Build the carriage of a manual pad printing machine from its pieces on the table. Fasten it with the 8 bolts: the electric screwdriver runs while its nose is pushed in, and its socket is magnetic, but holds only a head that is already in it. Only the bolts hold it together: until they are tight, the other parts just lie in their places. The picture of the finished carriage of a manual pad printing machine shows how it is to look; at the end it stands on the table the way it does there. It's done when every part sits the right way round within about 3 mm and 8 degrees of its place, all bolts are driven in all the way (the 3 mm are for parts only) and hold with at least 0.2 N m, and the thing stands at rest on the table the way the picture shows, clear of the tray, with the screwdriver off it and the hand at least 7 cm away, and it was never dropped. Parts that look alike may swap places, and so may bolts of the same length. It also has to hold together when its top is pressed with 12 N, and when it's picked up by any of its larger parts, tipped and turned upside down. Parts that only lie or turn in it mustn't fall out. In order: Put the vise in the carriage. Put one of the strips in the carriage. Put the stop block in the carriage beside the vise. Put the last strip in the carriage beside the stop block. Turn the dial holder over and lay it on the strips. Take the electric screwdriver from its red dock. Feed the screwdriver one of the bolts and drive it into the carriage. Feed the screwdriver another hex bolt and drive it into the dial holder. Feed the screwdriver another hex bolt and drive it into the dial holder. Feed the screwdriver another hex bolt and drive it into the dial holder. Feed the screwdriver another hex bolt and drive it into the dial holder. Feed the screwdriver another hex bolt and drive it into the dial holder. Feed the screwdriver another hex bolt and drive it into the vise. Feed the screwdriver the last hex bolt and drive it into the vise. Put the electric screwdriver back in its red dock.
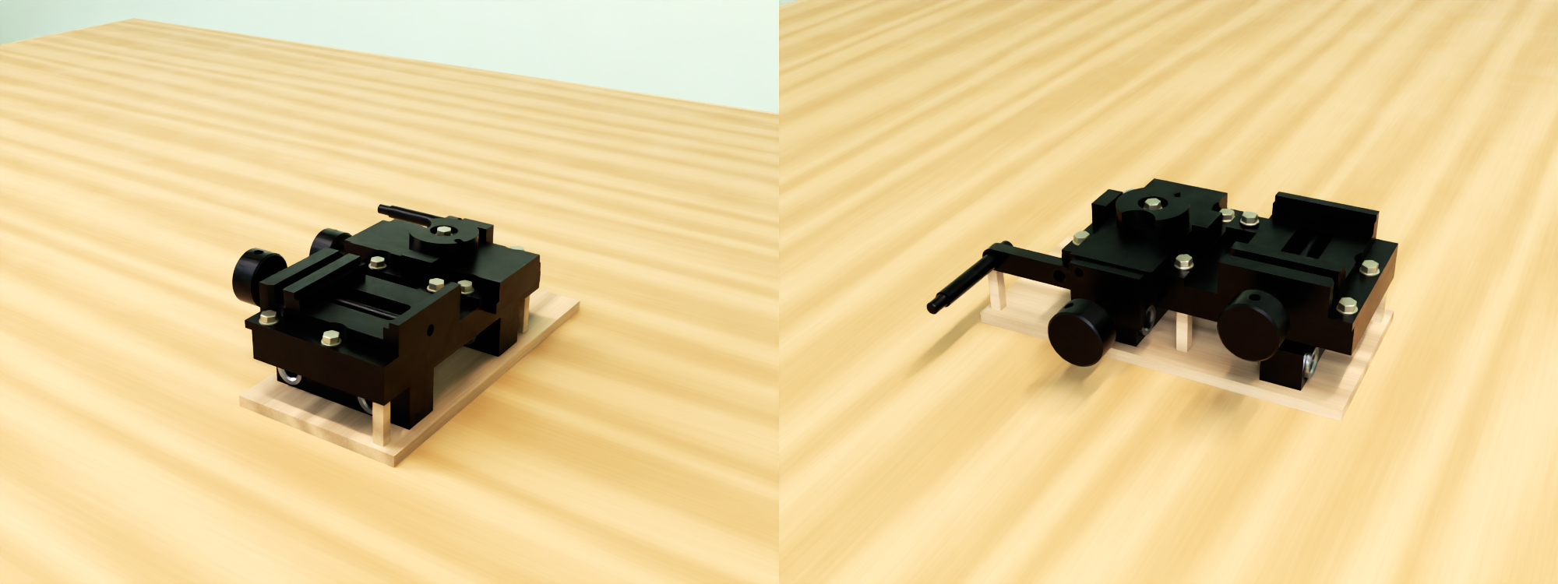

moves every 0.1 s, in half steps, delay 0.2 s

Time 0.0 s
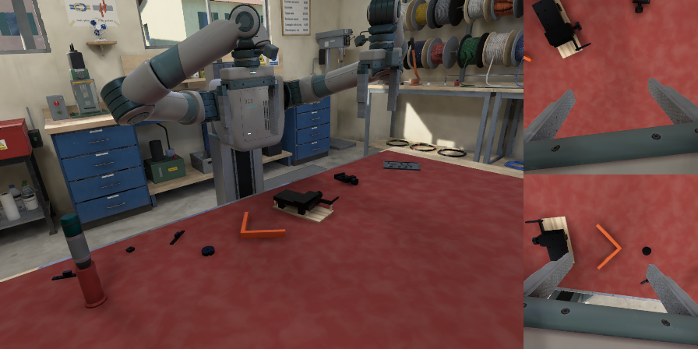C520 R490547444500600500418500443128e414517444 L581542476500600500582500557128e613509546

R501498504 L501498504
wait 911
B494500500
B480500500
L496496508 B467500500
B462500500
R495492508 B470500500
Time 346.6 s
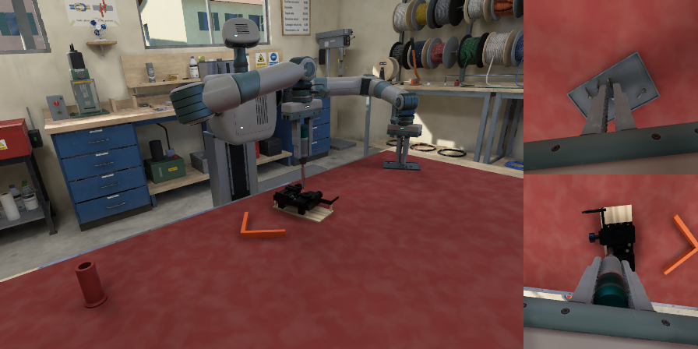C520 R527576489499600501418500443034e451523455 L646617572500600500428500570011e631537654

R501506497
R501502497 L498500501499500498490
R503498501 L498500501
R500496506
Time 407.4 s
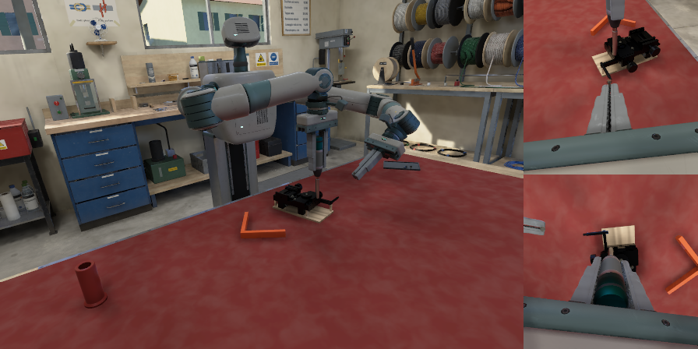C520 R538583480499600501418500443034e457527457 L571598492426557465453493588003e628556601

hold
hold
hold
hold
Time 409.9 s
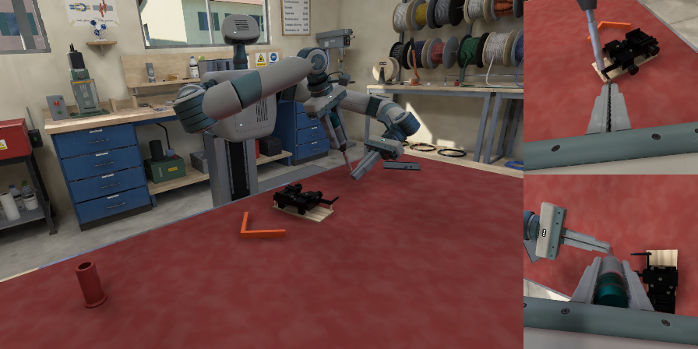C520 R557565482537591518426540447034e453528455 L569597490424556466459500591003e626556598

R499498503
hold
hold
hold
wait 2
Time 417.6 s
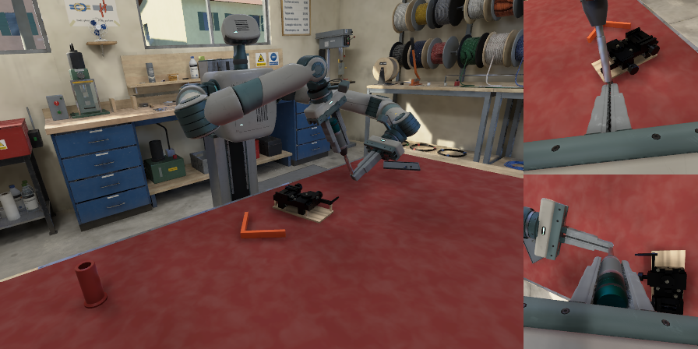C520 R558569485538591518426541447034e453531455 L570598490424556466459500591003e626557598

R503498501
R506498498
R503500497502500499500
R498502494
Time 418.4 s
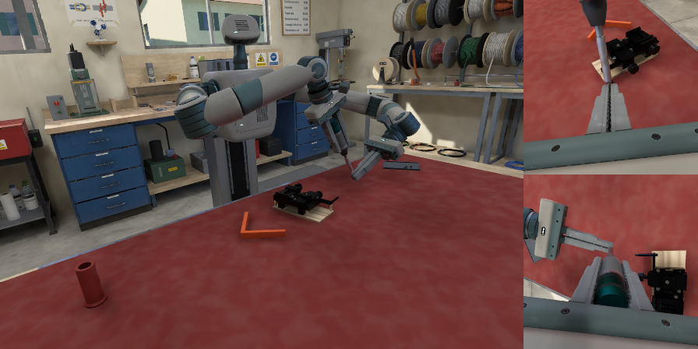C520 R558569484538591519426542447034e453532455 L570598490425556466459500591003e626556598

R499500509504512505500
R504498505516538509500
R505498502529566515500
R504500499538588518500
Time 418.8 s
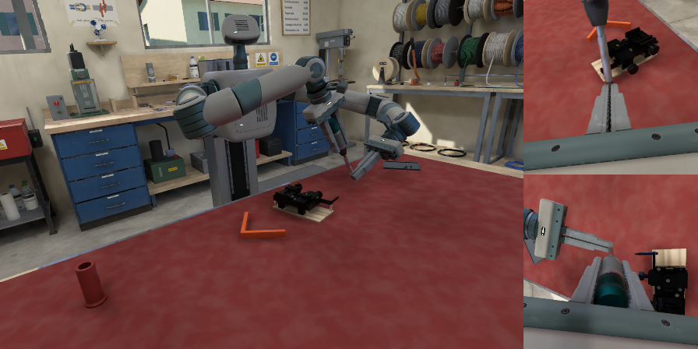C520 R558569485538591518424542450034e452532455 L569598490424556466459500591003e626556598

R501502497541598519500
R498502501544604520500
R499502503544604520500
R499500503542602521500
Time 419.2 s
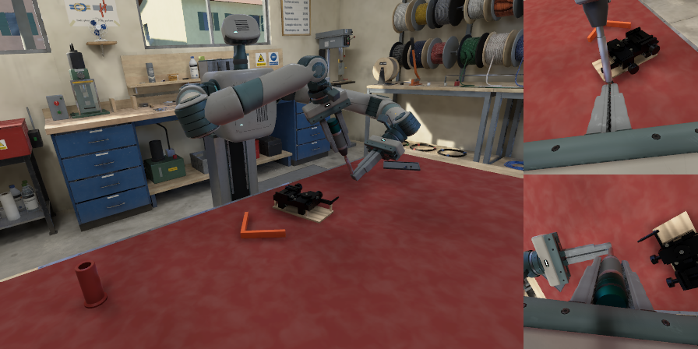C520 R558569485538591519408538501034e453531455 L570597490424556466459500591003e626556598

R501500502534586518500
R501500502521554512500
R501500502510526505500
hold
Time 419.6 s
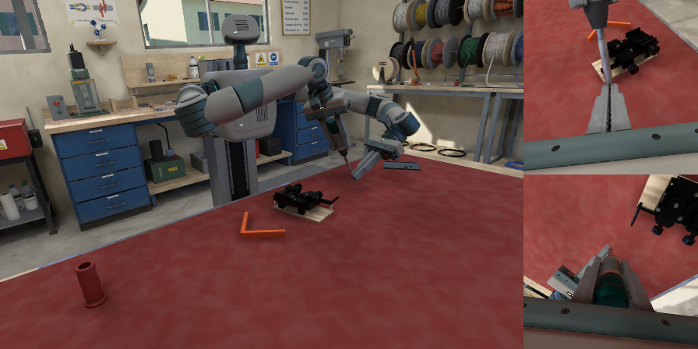C520 R559569485538591518421522557034e453531455 L570598490425556466459500591003e626556598

hold
hold
hold
hold
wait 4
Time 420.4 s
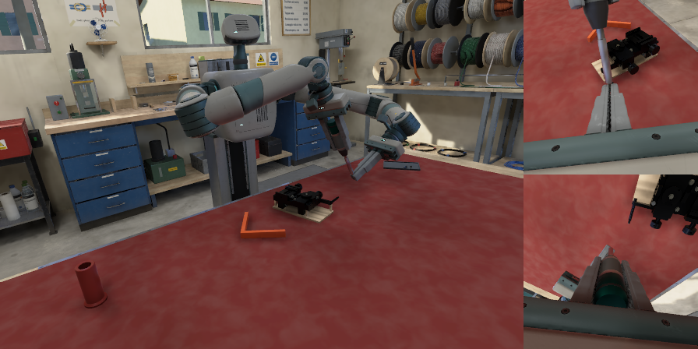C520 R559569485538591518424519563034e453531455 L570598490425556466459500591003e626556598

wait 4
L496496501500500500514
hold
R498498501
hold
hold
R496490499 L504494505
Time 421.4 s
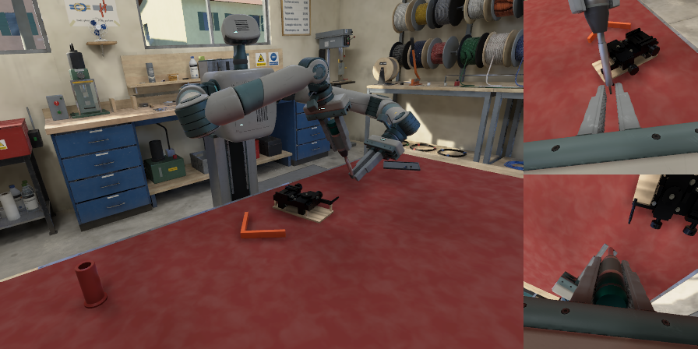C520 R559570485538591518424519562034e453531456 L569597490425556466459500591017e626556598

R493482498 L514486510
R483468495498496501500 L533480522509490501500
R474456492496490501500 L551478537524478502500
R464458489492480503500 L566486553542462504500
R461474486489468506500 L569498562558450507500
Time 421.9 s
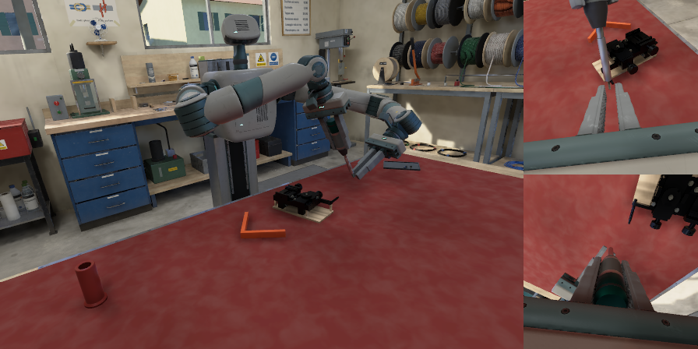C520 R558568485538591518424519562034e453530455 L572596491425556465458499591017e627555600

R460490485488460507500 L569510567567440508500
R462500484486456509500 L567512567571436508500
R462504484486454507500 L566514570570434507500
R462504484484454508500 L566514570570432507500e510444541
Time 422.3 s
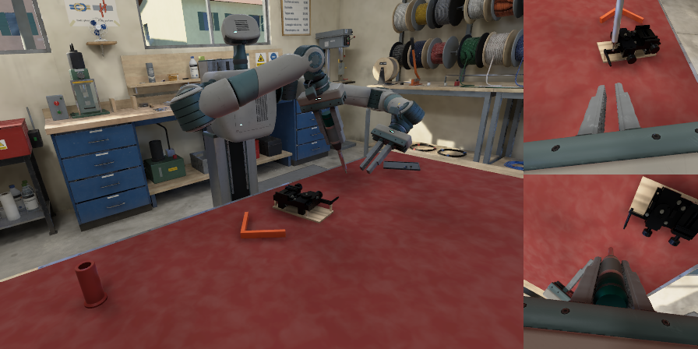C520 R552563483533593519415520548034e451526455 L583595500432564464437473573017e631548610

R460504485484454508500 L566514572568430505500
R460502483484454510500 L566512570566428506500
R460504483484454510500 L566514570563426505500
R462504482486454507500 L567514569561422504500
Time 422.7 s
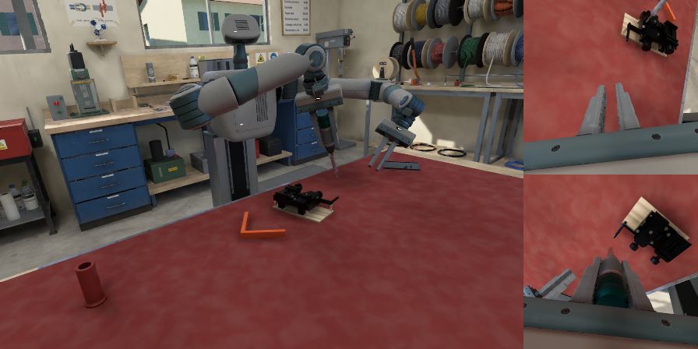C520 R547564480523596518404519522034e451525455 L595598512443576468418450527017e633538618

R464504483486454507500 L566514570558420501500
R462504482486454507500 L566512572553418500500
R462504484484454510500 L566512572551416499500e500466536
R462504482484454508500 L566514572548414498500
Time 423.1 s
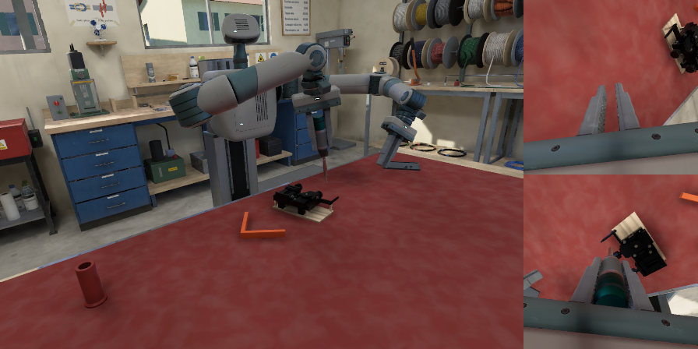C520 R541566477515598515401515498034e450524455 L605600522452584473418447478017e634532626

R463504481484454508500e494476502 L566512572545414496500
R463504479486454507500e490468502 L565514574542412493504e497480533
R465510481486456509500 L567510574540410492500
R468518482488460507500 L566506572535410492503
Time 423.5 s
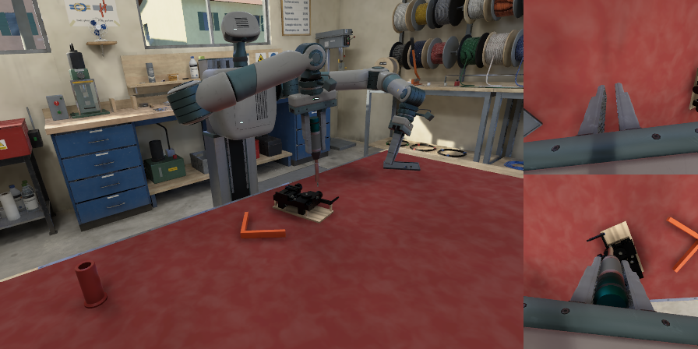C520 R535567474506599509406508467034e449521455 L618603535467592479446463425017e634527633

R474530488489470506500 L566510572533408490500
R485530493 L566512570530408489500
R493522498 L566510570527406486500
L566510572526406484500e495490523
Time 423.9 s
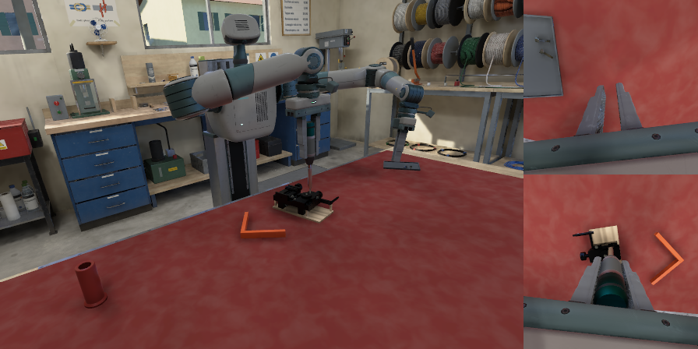C520 R530571470500600502416501446034e447519455 L630605547480597485491484402020e633525640

L562514571524410485505
L557522564522418486500
L543532548517438489497
L526538531512462491500
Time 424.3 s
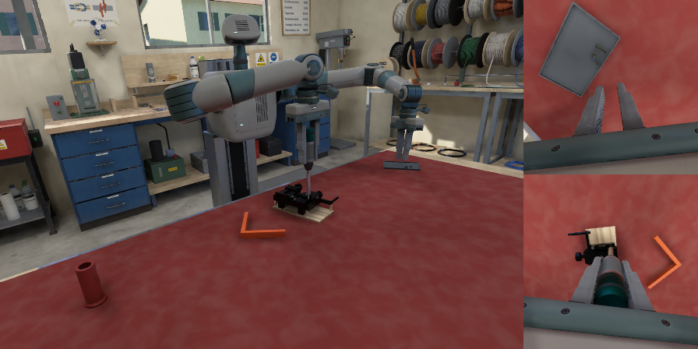C520 R529574470499600501418500443034e447521455 L641608559494600493543497410025e632523646

L511532513505482496500
hold
hold
L496498501
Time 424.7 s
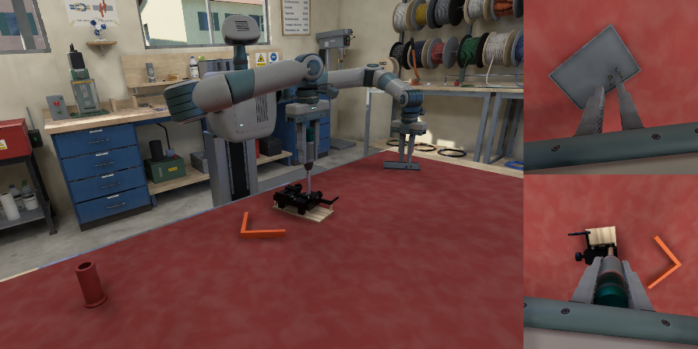C520 R529574470499600501418500443034e447521455 L647613565499600500566501425022e632525646

hold
hold
hold
hold
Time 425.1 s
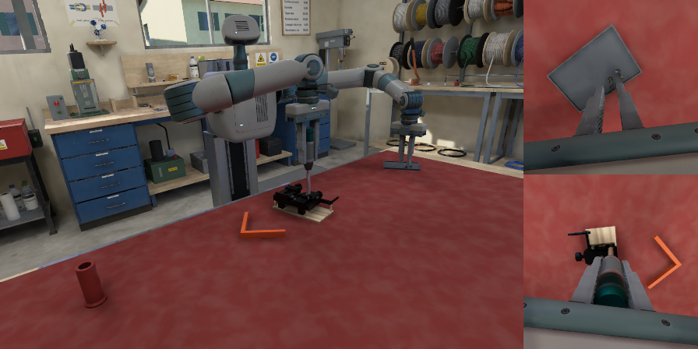C520 R529574470499600501418500443034e447521455 L647615565500600500567500426022e632525646

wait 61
L498498501500500500495
R496500501 L501504504
R496506499 L502510506500502500496
R496516499 L503518508
R496520499 L502522506
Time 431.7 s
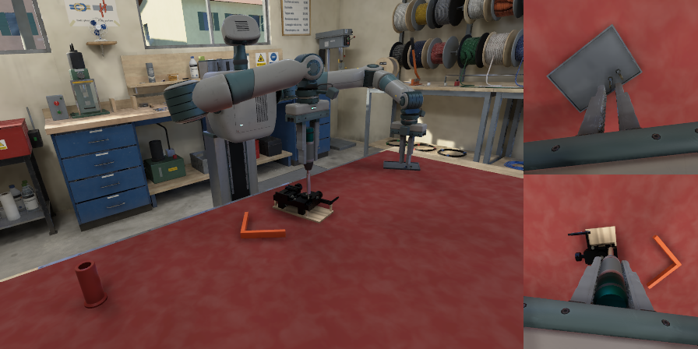C520 R529574470499600501418500443034e447521455 L647615565500600500567500426017e632525646

R496520501 L501520504
R498514501 L499516503
R499506498
R503502497 L496502501499500498495
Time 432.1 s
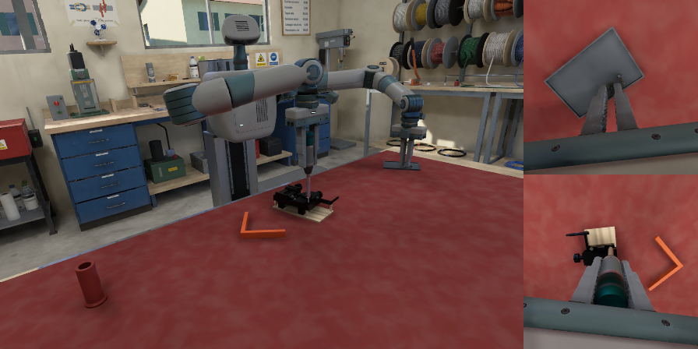C520 R529577470499600501418500443034e447523454 L648618566500600500566501425013e632527646

R502498499e507496502
R502498506
R498496507 L498496507500500500497
R495496508 L501494515
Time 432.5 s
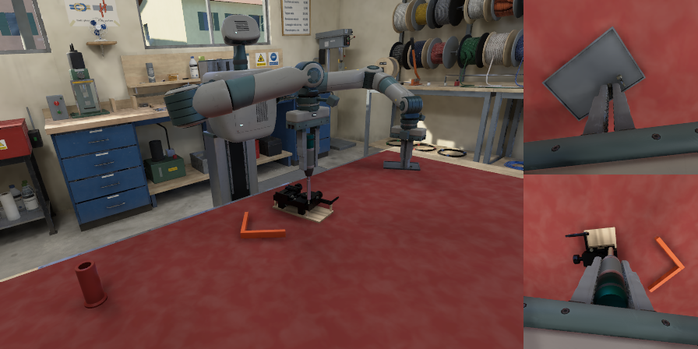C520 R529579470499600501418500443034e447524454 L648619566500600500566500425008e632527646

R491496503 L503496520e499494509
R487496500 L504496522
R490496497 L502498516
R494498494502500499500 L499500509500500500507
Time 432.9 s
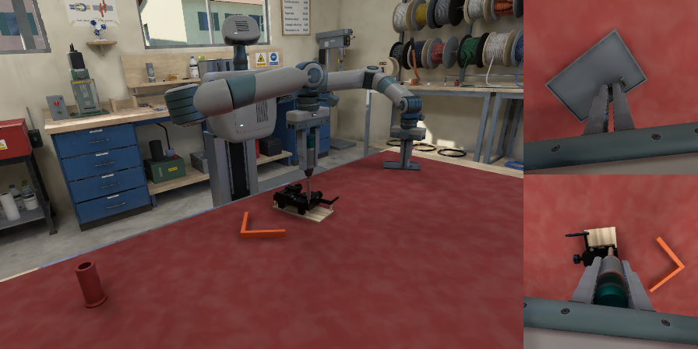C520 R529579470499600500418499443034e447523454 L649619568500600500566500425008e632527648

R500498494
R503500497
R503502503 L496498499
R500502506498500501500 L492500496
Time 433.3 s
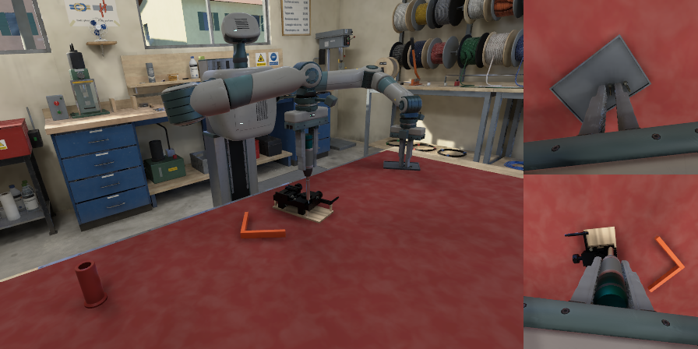C520 R528579470500600501418500443034e445523454 L649620570500600500566500425015e632526649

R496502506 L490504495
R494500502 L492504495
hold
R496498501
